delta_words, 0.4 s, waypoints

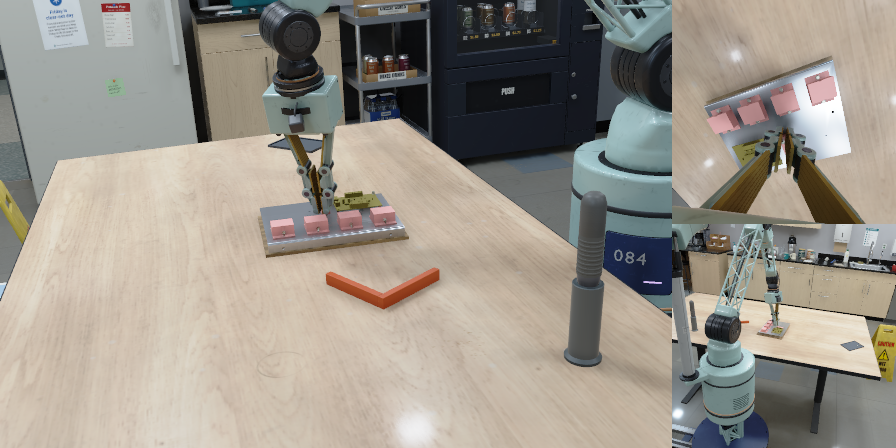R -59 491 1328, 9 98 20, -96 3 29, 6. Base. Camera 550, -2 38 93, 100 6 0

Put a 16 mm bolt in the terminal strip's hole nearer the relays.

R down 3 tipaway 0 close 6 B500500500
